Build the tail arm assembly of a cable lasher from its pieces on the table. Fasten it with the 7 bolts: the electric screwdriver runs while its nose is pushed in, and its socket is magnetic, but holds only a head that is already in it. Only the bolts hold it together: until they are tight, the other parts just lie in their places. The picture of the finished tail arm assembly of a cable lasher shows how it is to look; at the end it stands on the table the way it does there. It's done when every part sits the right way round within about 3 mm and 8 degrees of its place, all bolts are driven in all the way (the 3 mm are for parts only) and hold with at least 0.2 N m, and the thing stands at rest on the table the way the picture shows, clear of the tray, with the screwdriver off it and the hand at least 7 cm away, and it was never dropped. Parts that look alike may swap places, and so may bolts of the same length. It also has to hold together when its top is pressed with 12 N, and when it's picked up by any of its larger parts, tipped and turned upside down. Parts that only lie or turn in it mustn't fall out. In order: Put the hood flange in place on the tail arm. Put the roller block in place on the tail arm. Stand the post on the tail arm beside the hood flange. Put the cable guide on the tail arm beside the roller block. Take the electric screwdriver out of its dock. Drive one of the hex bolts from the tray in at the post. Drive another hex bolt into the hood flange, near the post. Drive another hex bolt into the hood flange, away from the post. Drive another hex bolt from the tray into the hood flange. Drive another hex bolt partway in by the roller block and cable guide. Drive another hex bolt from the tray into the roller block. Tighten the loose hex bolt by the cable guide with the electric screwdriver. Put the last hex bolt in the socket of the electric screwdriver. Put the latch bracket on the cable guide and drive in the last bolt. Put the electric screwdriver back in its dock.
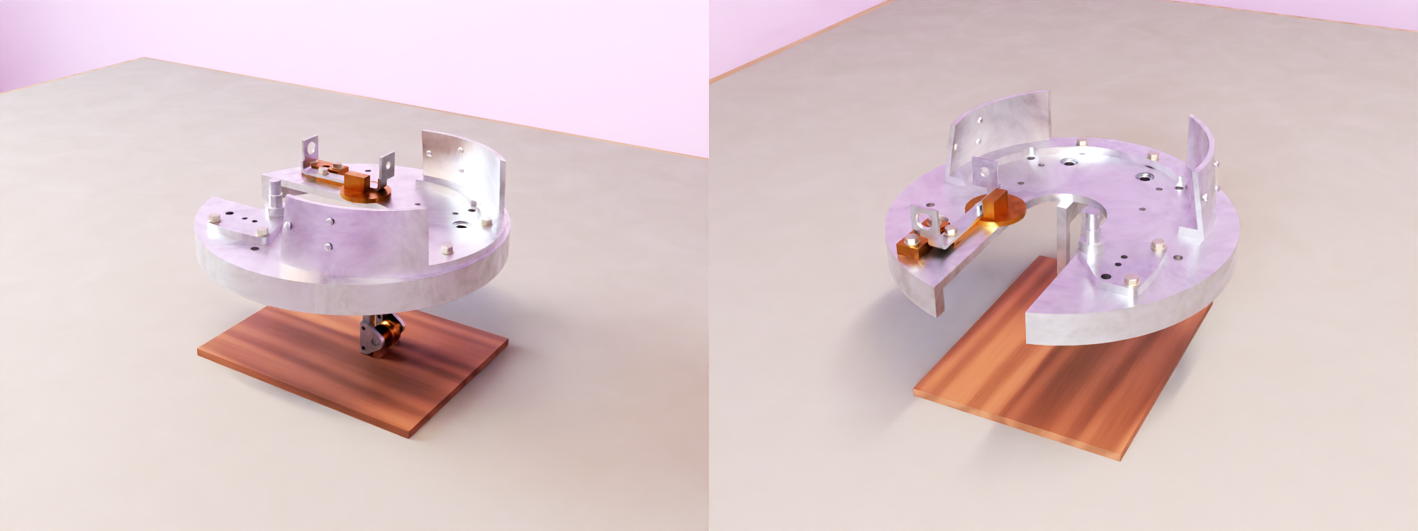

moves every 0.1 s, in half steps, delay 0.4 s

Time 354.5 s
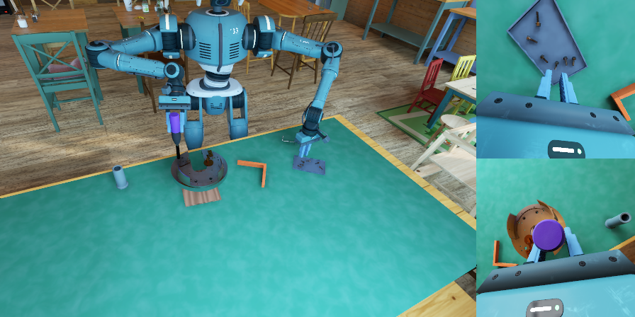C541 R452654463503582443400497492035e377605515 L589704501500600497415499448017e609608561

L499518502
L499512502500500500497
L500510500
R500508500 L498506499500500500505
L500500500
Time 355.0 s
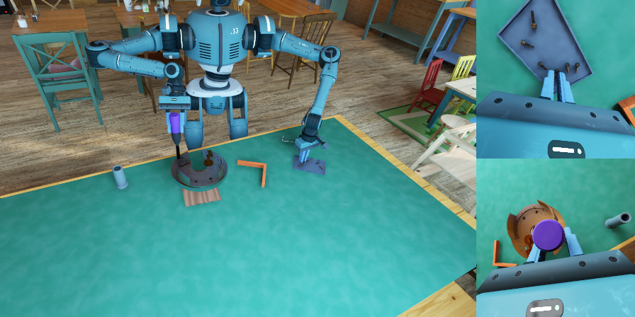C541 R452654463503582443400497492035e377605515 L590711500500600497414498449009e607611558

hold
L501498498
hold
hold
hold
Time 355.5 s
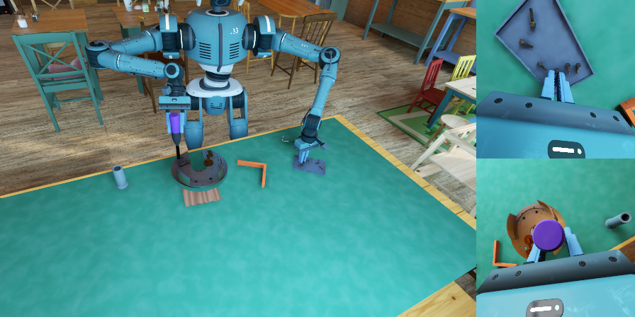C541 R452655463503582443400497492035e377605515 L590712500500600497414498449007e607612558

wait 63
L500502500
L501502503
L500502504
hold
hold
L501500498500500500493
hold
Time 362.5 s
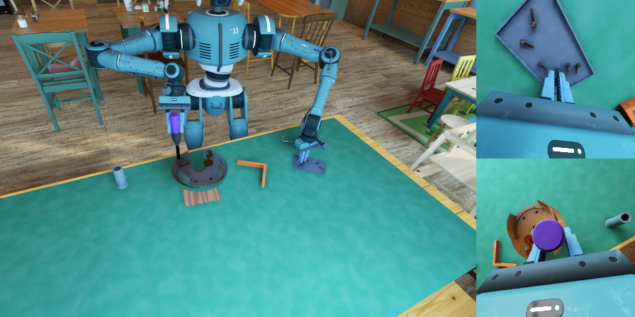C541 R452654463503582443400497492035e377605515 L590712501500600497414498449007e607612558

hold
hold
hold
hold
hold
hold
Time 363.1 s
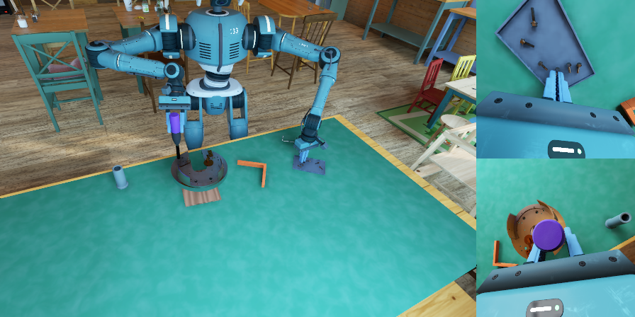C541 R452654463503582443400497492035e377605515 L590712501500600497414498449003e607612559

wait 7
L498500499
R500504500 L498496499
R500500500 L497488501
R500484500 L494476499498504504500
R500464500 L485464494496510507500
R502436501 L467460484491522516500
R508418502 L446462477485534524500
R533428502 L431466467478544531500
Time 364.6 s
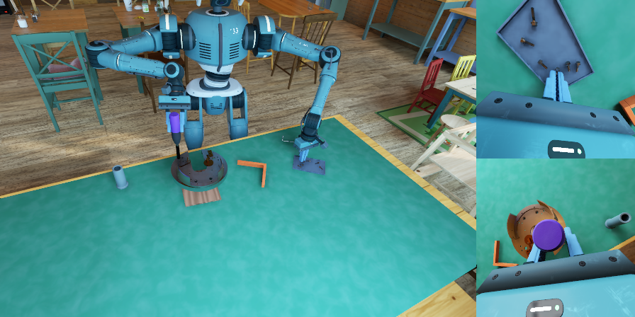C541 R452654463503582443400497492035e377605515 L589710501500600497414498449003e608612559

R561450501 L421470461471550536500
R587476500 L416470461465552535500
R603490499 L415468465461552533500
R608496502 L415466465458548532500
R609494505 L417468464453546531500
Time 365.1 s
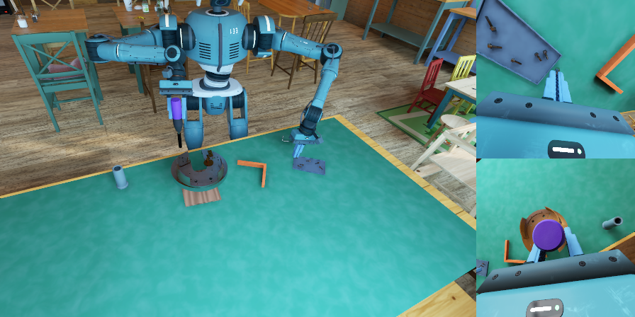C541 R456638464503583444400498492035e379599513 L577700495478597487406475477003e610610563

R609492505 L418470462450544529500
R612494504 L420470463446542528500
R611496506 L420468463443538526500
R607500509 L421466466439534524500
R586506506 L419464465436530524500
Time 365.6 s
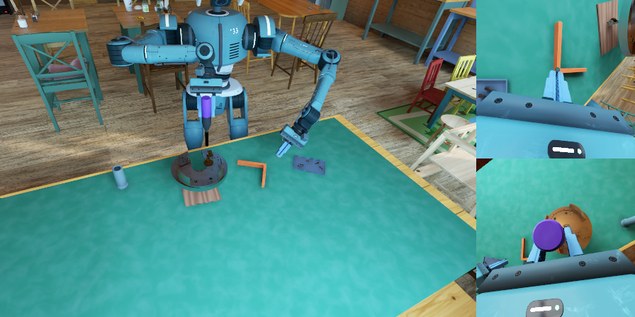C541 R483636464502583444400497492035e404596501 L555691486443577471419452532003e610617565

R561512501 L418464466436526522500
R533514498 L420464467437522520500e457572490
R513512498 L423464469440516517500
R501508498 L433474472454510513500
L442488477471506507500
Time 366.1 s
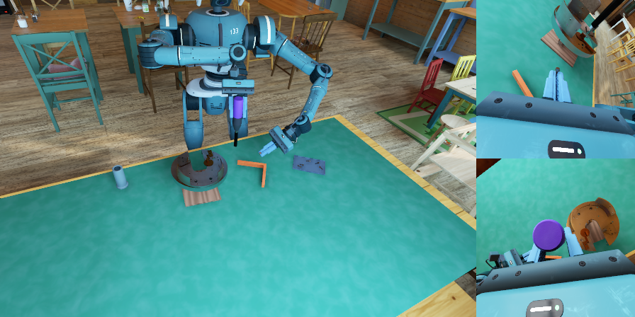C541 R509637466502582443400497492035e431594498 L534682477418542461446467578003e605633564

L457496483486502504500
L472500489
L487500495
hold
L500500500
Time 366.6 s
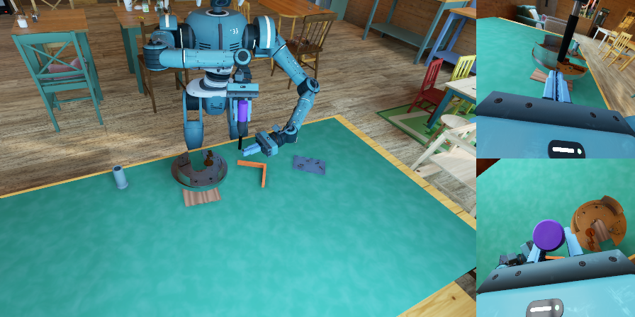C541 R512639465503582443400498492035e435596498 L517677470410516459458497591003e593649560

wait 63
R500500500
R500504500
R500506500
R500508500
hold
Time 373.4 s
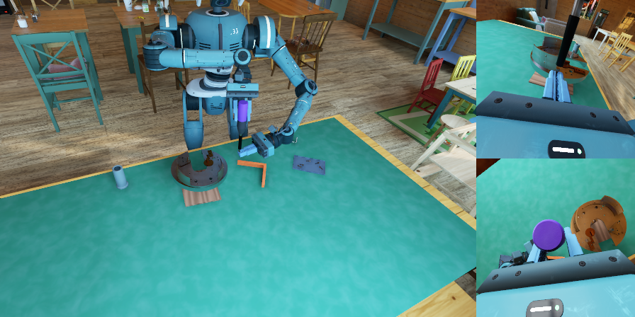C541 R512639465503582443400498492035e435596498 L514677469410515458458497590003e590651559

hold
hold
hold
hold
hold
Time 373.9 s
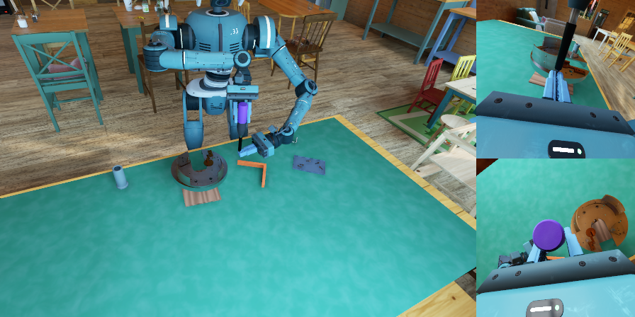C541 R512641465503582443400498492035e435597498 L514677469410515458458497590003e590651559

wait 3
R500500500
R500504500
R500506500
R499506502
R501504503
R502502505
hold
R497502501
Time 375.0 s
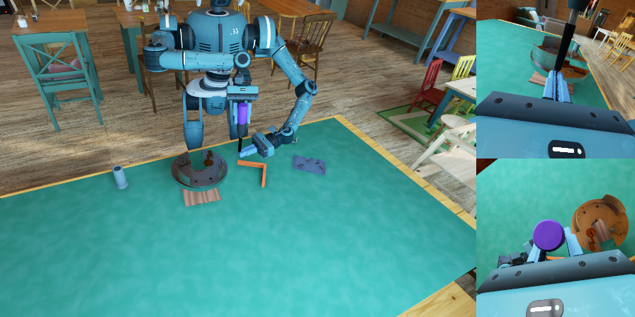C541 R512642465503582443400498492035e435597498 L514677469410515458457497590003e590651559

R495500497503500499500
R493500496
hold
R502502501
R505502503
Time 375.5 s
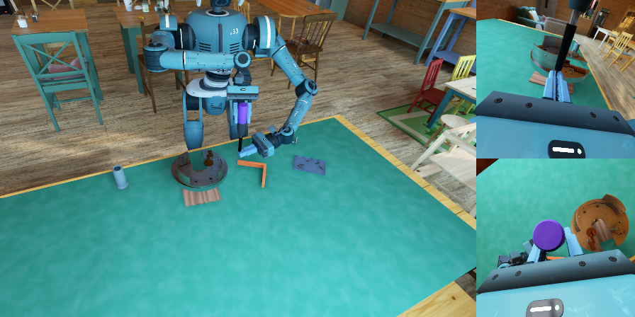C541 R512642465503582443400498492035e435597498 L514677469410516458458497590003e590651558

R507500504
hold
R498500499
R496500495
R494500494
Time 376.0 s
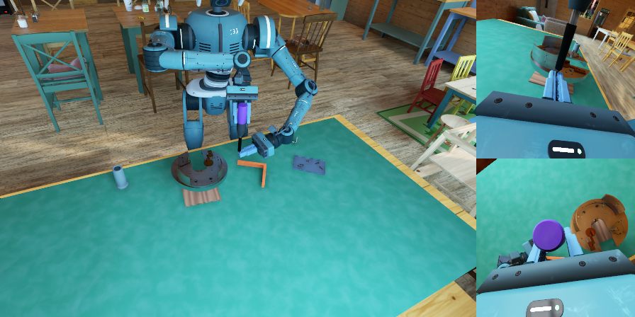C541 R512642465503582443400497492035e435597498 L514677469410516458457497590003e590651558

hold
R502498501
R505498503
R508500502
hold
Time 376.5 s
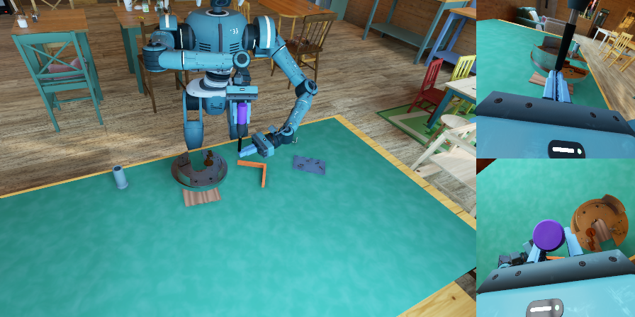C541 R512641465503583444400498492035e435597497 L514677469410515458458497590003e590651558

R500498500
R498498499
hold
R501500498
hold
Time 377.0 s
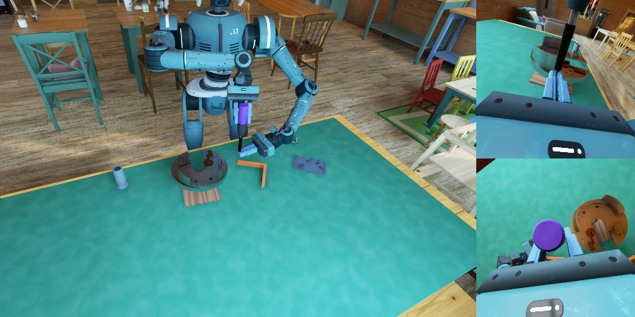C541 R513641465502583444400497492035e436597498 L514677469410515458457497590003e590651559

hold
hold
hold
Re499456506
hold
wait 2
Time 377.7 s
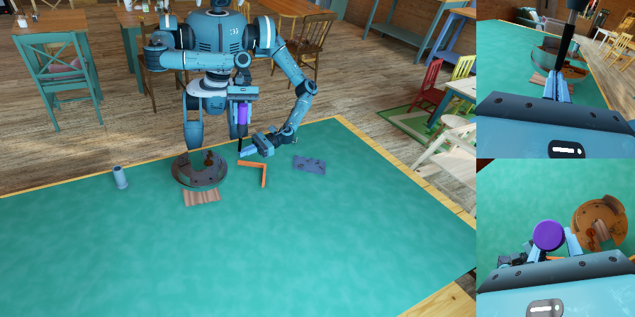C541 R512641464502583444400497492035e435597498 L514677469410515458457497590003e590651558

hold
hold
hold
hold
hold
hold
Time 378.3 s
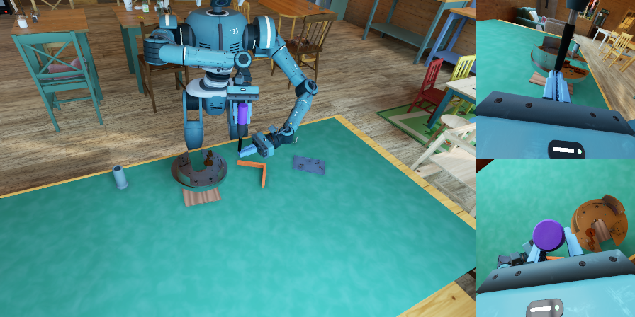C541 R512641465502583444400497492035e436591498 L514677469410515458457497590003e590651559

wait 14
R498500499
R497500501
R497500501498488499500
R500500500498474499500
R500500500500466500500
R502500501500464500500
R504500502499464502500
R504502502499464502500
R502500501500466500500
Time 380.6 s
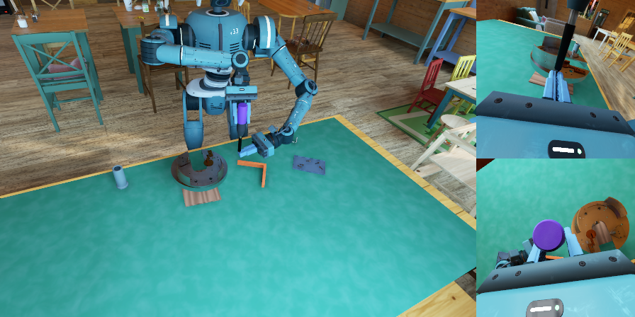C541 R512641465508583444402498483035e432592498 L514677469410515458457497590003e590651558

R502498501500466500500
R501498503500476500500
hold
hold
R500498500
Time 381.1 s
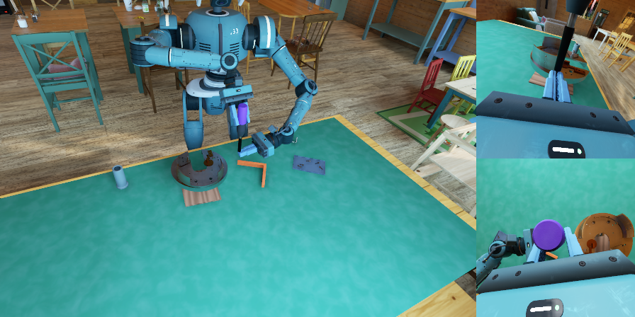C541 R513642464525583450412498452035e423594498 L514677469410515458457497590003e590651558

hold
hold
hold
hold
hold
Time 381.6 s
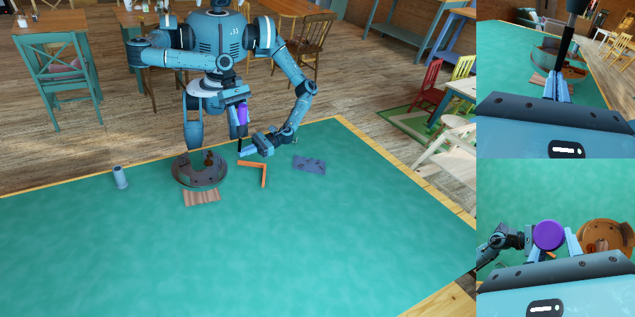C541 R514642465531583453418498443035e421594498 L514677469410515458458497590003e590651559

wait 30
L500500500500500500515
L500500500500500500506
hold
hold
hold
hold
hold
R500492500
R499484502
R490474501498502499500 L502500501
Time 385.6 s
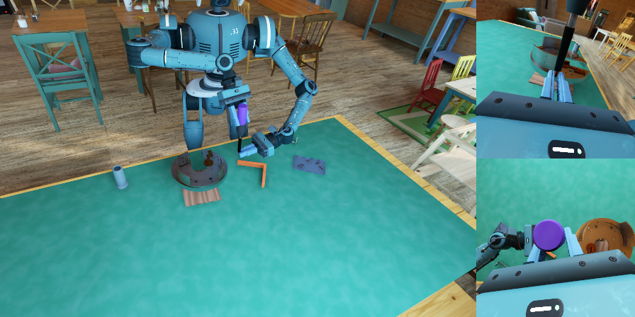C541 R514642465530583453418498443035e421594498 L514677469410515458458497590007e590651558

R476468498500506500500 L507500504
R447468489500514500500 L519500511
R420476479502520501500 L534498517503500499510
R400486475502526501500 L549498522514498499500
R390494476502530501500 L561502526528494499500
R384498479499530502500 L563510527543490496500
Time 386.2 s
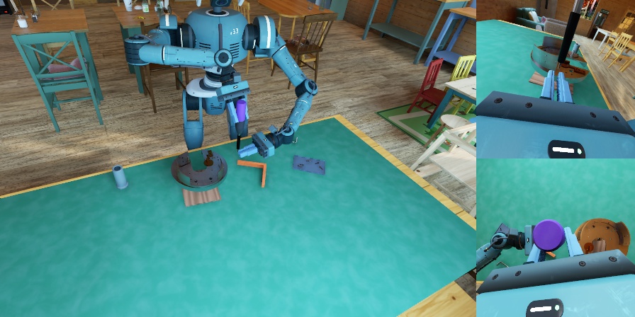C541 R511638464530583452417498445035e419592498 L515677469410515458457497590007e590651559

R380500478499530502500 L559518525556486494500
R380502478500530500500e423500536 L556520522562482495500
R384504479500530500500 L558522523564478496500
R402518483498526499500 L558524523563474493500
R422534485497520501500 L557526525561472492500e521438500
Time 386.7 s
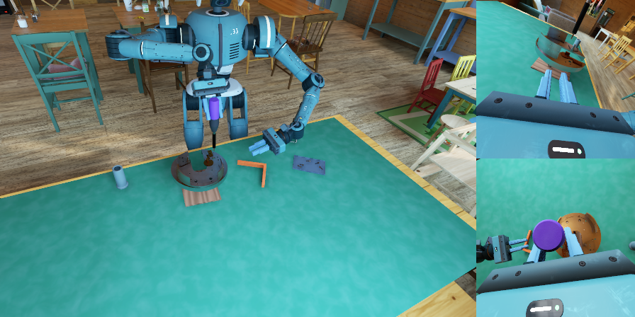C541 R485634459517583447406498465035e401591503 L528677475412524458454480586017e600644565

R451550489500512500500 L558528523559468491500
R477554496500506500500 L559528521558464491500
R495544502 L559528521556462490500
R501524503 L561524522554458489500
R501506503 L560522524552456488500
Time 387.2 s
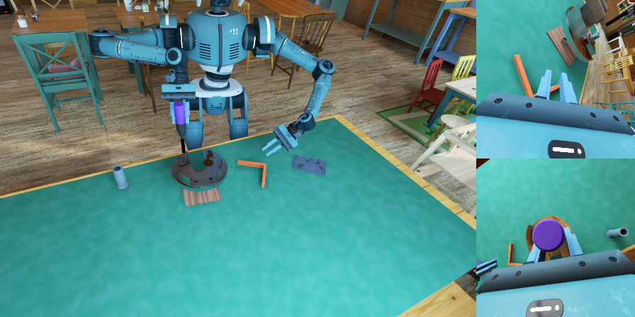C541 R457639453505583444401498489035e384594511 L542683480423551462437442552017e608628566

R501500503 L562520525549454486500
L563520523546452487500
L562520525544450486500
L562520525541448484500
L562518525538446480500
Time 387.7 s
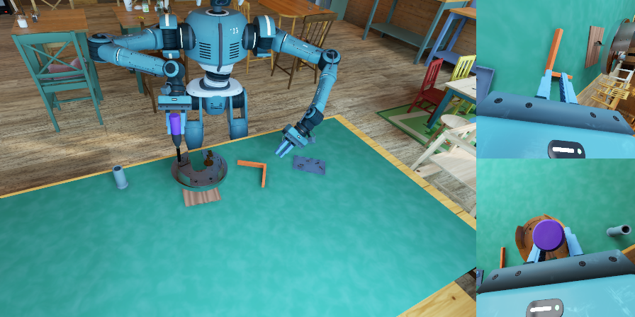C541 R454648453503583444400498492035e382598511 L558690486441574469423436494017e610616566

L562516525535444478500
L564516524532442479500
L563518526528442479500e500496500
L563518527525442475500e501506503
L558516527522444476500
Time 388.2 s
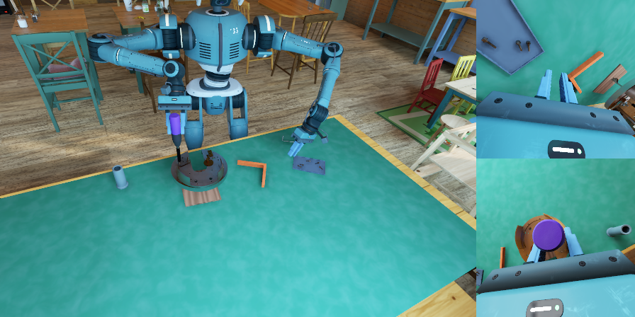C541 R454648453503583444400498492035e382598512 L575696492464591480432460439017e611609565

L551514523517448477500
L536514517512462482500e497506496
L522510510508476489500
L511504506503488495500
hold
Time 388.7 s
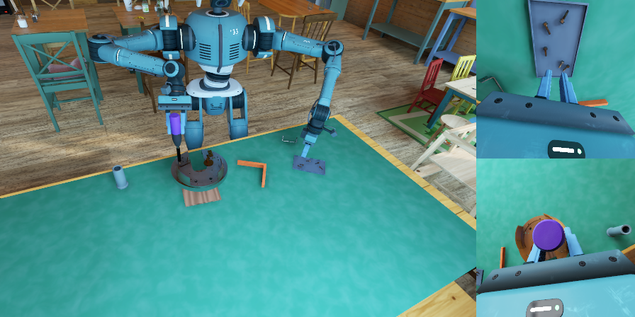C541 R454648453503583444400498491035e382598512 L592700499491599493469490405017e611607565

L500500500
hold
hold
hold
hold
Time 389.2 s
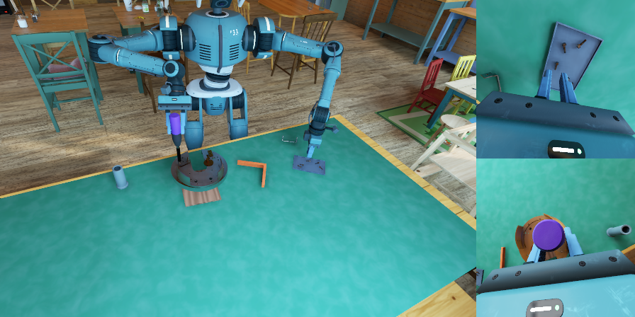C541 R454648453503583444400498491035e382598512 L597702502502600498489498401017e610608564

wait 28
R503500499
R503504499
R501506498
R500506500
R499504502
R501504503
R500504500
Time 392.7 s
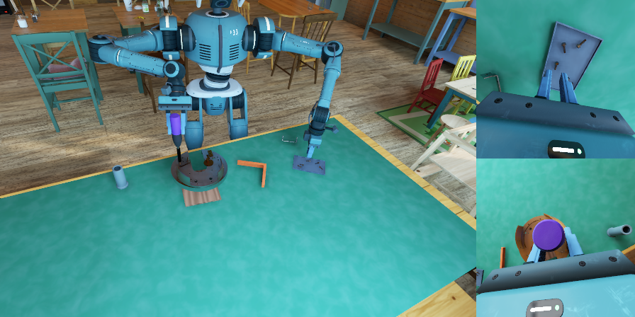C541 R455649453503583444400498491035e382599511 L597702502502600498488498401017e610608564

hold
R500504500
hold
hold
hold
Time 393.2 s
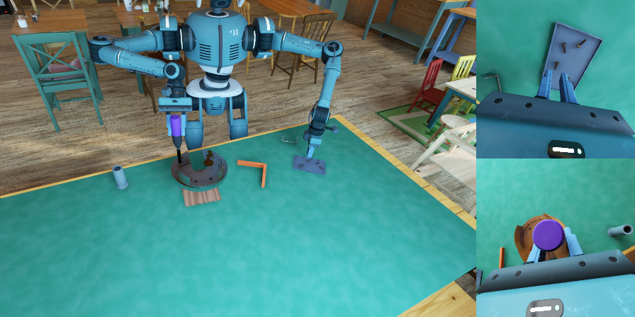C541 R455650453503582444400498492035e382599511 L597702502502600498488498401017e610608564

hold
hold
hold
R500502500
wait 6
R500494500e498548499
Le500500500
hold
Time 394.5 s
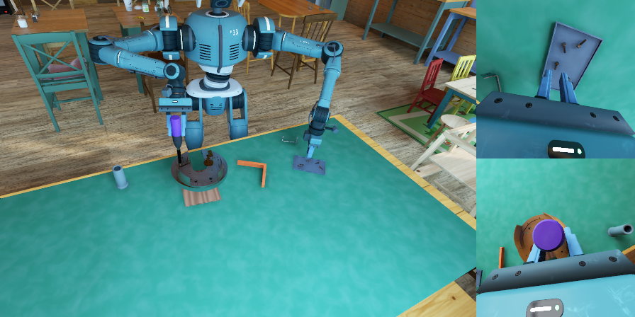C541 R455651453503583444400498491035e382599511 L597702502502600498488498401017e610608564

L501496498500500500500
L501504503
R501500498
R499500497
hold
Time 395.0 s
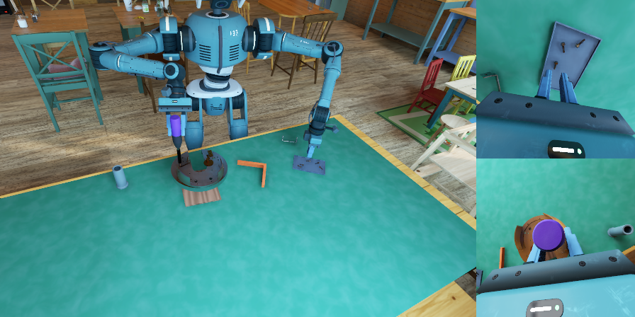C541 R455650453503583444400498492035e382604511 L597702502502600498488498401017e610608564

R500500500
R500502500
R500502500
R500502500
R500502500
